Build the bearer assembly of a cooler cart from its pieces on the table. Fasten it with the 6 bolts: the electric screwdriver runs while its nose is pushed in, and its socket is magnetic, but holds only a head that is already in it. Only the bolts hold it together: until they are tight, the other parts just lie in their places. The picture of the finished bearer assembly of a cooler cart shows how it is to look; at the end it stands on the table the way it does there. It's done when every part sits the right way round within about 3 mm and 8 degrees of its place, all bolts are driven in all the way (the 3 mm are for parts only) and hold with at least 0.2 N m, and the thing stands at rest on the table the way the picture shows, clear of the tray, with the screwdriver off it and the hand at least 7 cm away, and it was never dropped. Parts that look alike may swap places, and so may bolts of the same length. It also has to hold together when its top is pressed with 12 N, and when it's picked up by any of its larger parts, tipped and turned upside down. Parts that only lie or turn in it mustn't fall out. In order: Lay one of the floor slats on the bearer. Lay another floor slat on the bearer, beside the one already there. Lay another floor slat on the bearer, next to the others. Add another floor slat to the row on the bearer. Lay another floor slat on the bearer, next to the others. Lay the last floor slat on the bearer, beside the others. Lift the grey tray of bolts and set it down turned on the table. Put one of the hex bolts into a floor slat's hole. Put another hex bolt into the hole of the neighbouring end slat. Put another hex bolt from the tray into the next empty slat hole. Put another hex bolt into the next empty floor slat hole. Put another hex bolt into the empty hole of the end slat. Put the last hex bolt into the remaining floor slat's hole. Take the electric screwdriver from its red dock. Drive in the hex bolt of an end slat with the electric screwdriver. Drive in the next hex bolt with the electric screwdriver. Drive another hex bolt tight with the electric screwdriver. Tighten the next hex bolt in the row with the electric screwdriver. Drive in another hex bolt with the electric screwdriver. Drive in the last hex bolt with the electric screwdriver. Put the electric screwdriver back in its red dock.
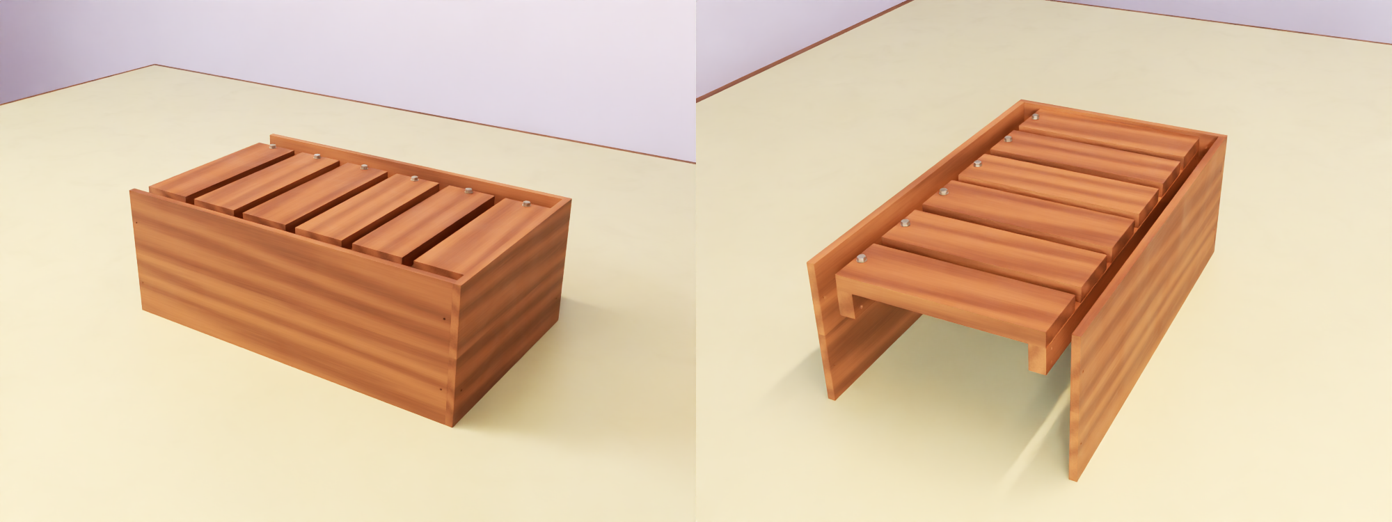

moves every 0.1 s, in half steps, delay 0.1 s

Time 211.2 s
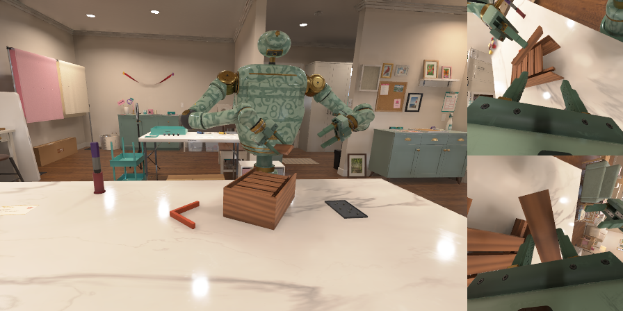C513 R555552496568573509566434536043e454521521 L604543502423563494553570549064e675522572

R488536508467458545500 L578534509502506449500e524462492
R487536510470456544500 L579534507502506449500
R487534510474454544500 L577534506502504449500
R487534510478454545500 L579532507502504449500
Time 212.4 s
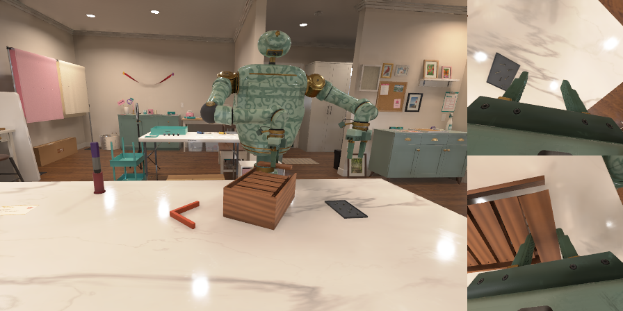C513 R550570500500600500537500593043e478513505 L644560506499600502590500543064e681509568

hold
L500500500
hold
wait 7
R499504502
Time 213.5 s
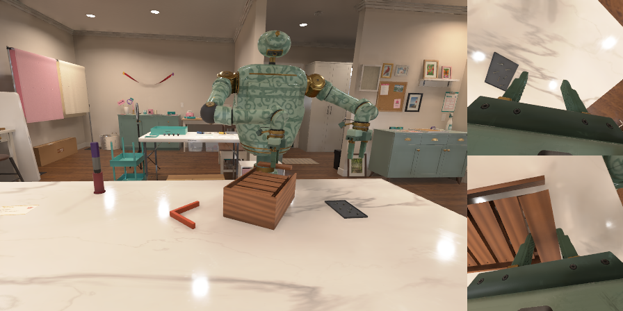C513 R550570500500600500538499593043e478513505 L644560506499600502590500543064e681509568

R500510504
R500518504
R499524502
R498524499
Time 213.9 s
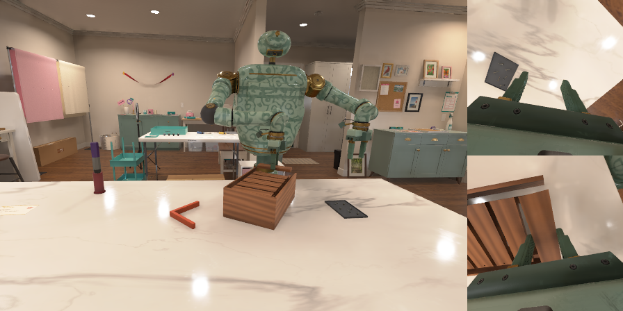C513 R550574501500600501538499593043e478515507 L644560506499600502590500543064e681509568

R498520499
R499514497
R498508499
R500504500
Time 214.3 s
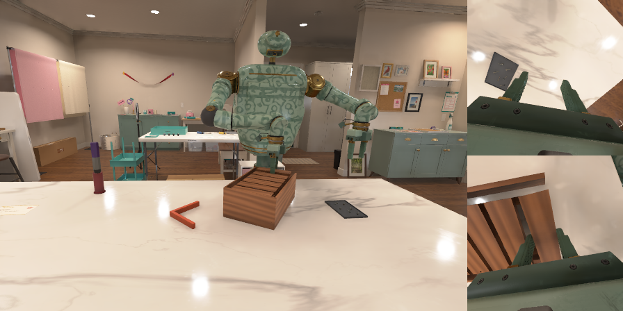C513 R550577500500600501538499593043e478517508 L644560506499600502590500543064e681509568

hold
hold
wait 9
R500500500500500500514
R500500500500500500505
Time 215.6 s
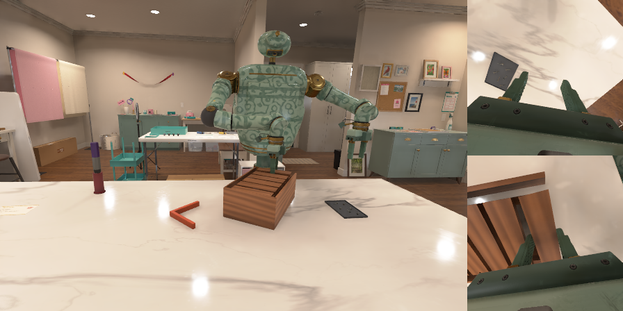C513 R550577500500600500537499593043e478517508 L644560506499600502590500543064e681509568

hold
hold
hold
hold
hold
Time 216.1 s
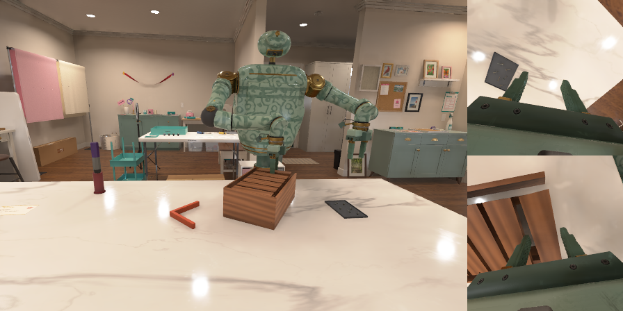C513 R550578500500600500538499593048e478518508 L644560506499600502590500543064e681509568

hold
R499498502498500499500
R499496502492500503500
R499494502484500507500
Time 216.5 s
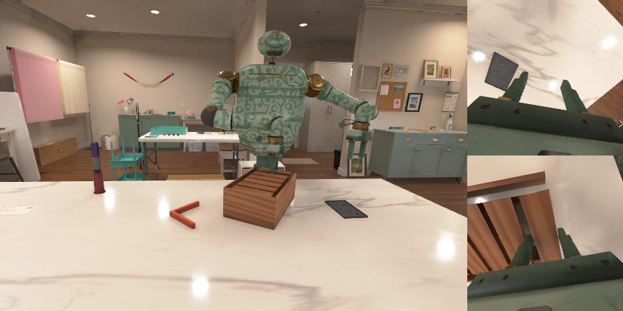C513 R550577500499600497538504593048e478517508 L644560506499600502590500543064e681509568

R502490501474500511500
R501488498470502512500
R500490496475506510500
R498496495484508507500
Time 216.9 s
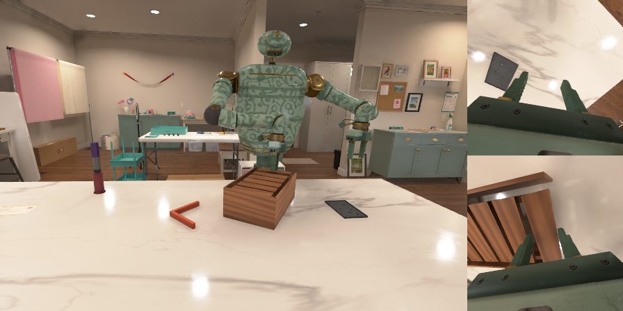C513 R550575500492598480539522590048e483516506 L644560506499600502590500543064e681509568

R498498493492508503500
R498500493499508502500
R498502495
R497504497500502500500
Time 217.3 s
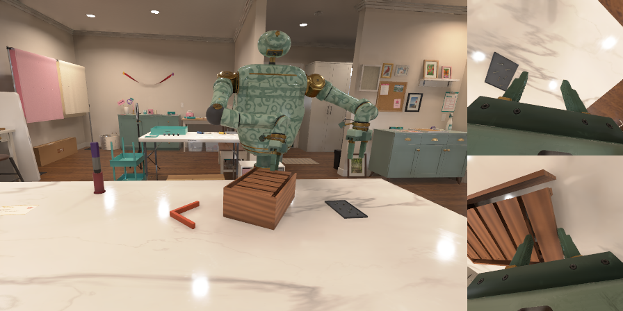C513 R550576498489597477543525587048e484515505 L644560506499600502590500543064e681509568

R497504497
hold
R500498500
R501492503
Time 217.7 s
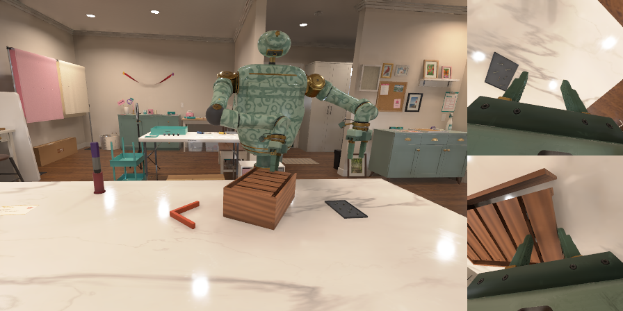C513 R550576498489597477543525587048e484515506 L644560506499600502590500543064e681509568

R501474503
R500460504
R499460502
R500470500
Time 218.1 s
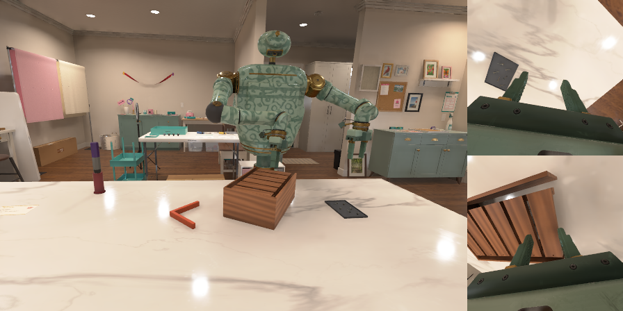C513 R550569499489597477543525587048e484511503 L644560506499600502590500543064e681509568

R501482498
hold
hold
hold
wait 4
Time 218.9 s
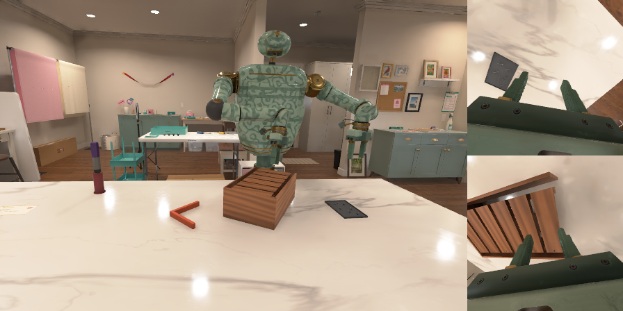C513 R550567498489597477543525587048e484509502 L644560506499600502590500543064e681509568

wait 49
R497496501500502500500 L495500496
R496492500501504498500 L492504486500504500540
R486488497501512496500 L485508473501506498540
R477488493502522494500 L475514458501508498536
R464486488502536490500 L466518444498512499500
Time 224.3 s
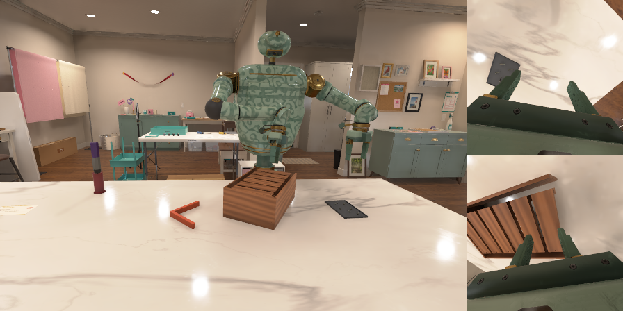C513 R548565498489597479549524584048e481508502 L642561502499600502591500541110e677513562

R452486486503550486500e443494510 L459522433497514501500e448542441
R442488484506560485500 L457522423498516499500
R436490482506564485500 L455524423500518500500
R433490478508568486500 L454526420498518499500
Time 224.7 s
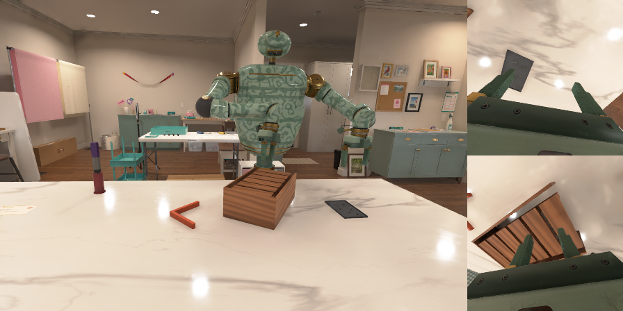C513 R537563495492599485579515560048e467506505 L633566487499600502595500530110e665521548

R433492480508568486500 L456528419498516499500
R434494483509566488500 L459528424498516499500
R434492483508566490500 L460526431497514501500
R438492483507562492500 L469526443496512500500
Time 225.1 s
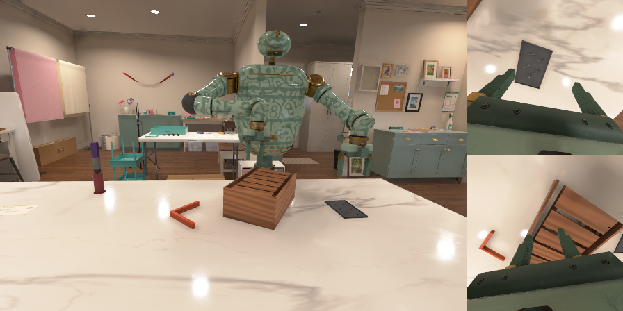C513 R521561490498600494600503508048e453502511 L623573468499600503598500517110e650523535

R447494486508552495500 L478524457496510499500
R463496490506538496500 L486520475
R477496493503524497500 L494514489
R486498497503514499500 L501510498
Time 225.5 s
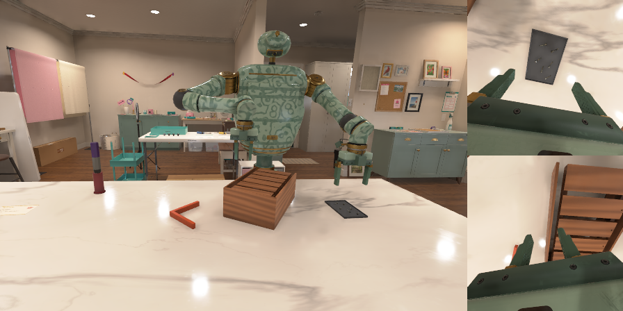C513 R513560488500600499598499480048e446499515 L619577462500600502599500513110e643523531

L502504501
hold
hold
hold
hold
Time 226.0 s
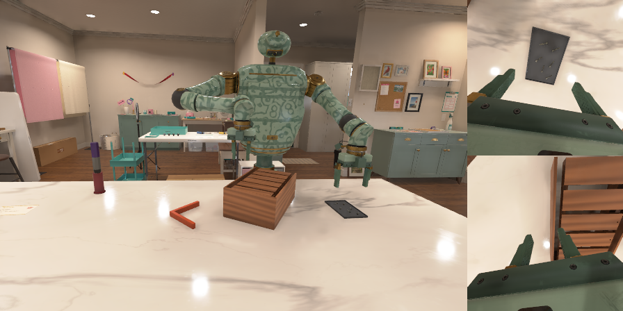C513 R512560487500600500597500476048e445499515 L620578462500600501599500513110e643523531

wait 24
L500500500
L499508502
L499520504
L499538508
L498554510
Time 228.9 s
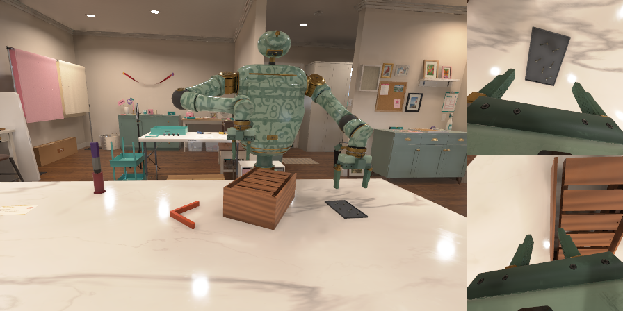C513 R512560487500600500597500476048e445499515 L619581462500600501599500513110e642525532

L496564511500502500500
L496566509
L497560507
L499550504
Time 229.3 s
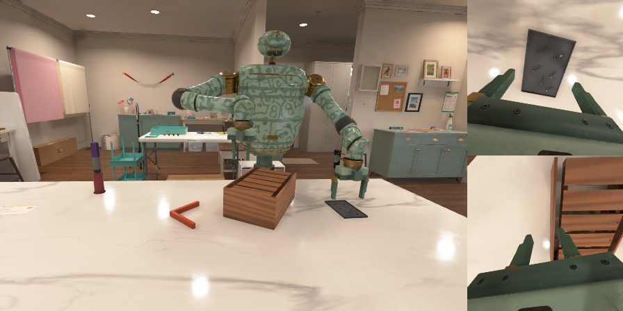C513 R512560487500600500597500476048e445499515 L619595464500600502599500512110e638528533

L501534503
L499524502
L500514500
L500508500
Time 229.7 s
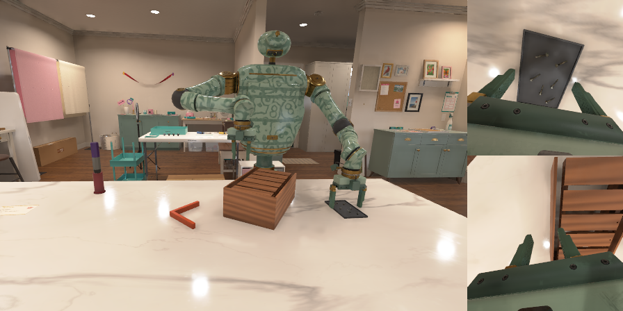C513 R512560487500600500597500476048e445499515 L619602464500600502599500512110e636529533

hold
L499502502
L499500502500500500460
L499500502500500500460
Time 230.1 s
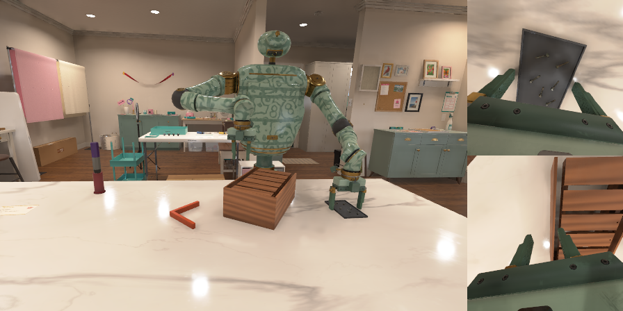C513 R512560487500600500597500476048e445499515 L619603464500600501599500513110e636529533

L500498500500500500460
L502498501500500500490
L502498501500500500490
L502492501500500500490
L502486501
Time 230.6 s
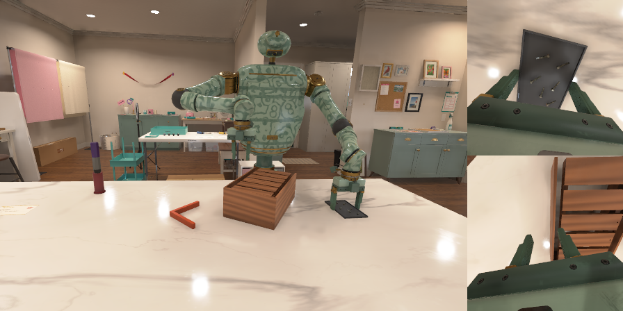C513 R512560487500600500597500476048e445499515 L619603465500600501599500512096e636529533

L500472500
R499498502 L498458499
L498448499
L498452499
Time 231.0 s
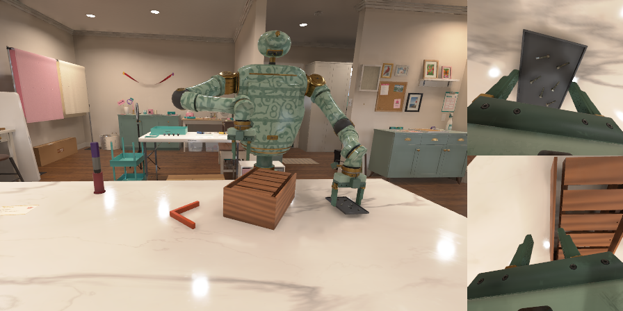C513 R512560487500600500597500476048e445499515 L619597465500600502599500512096e639529533

L501462498
L498474499
L498482499
hold
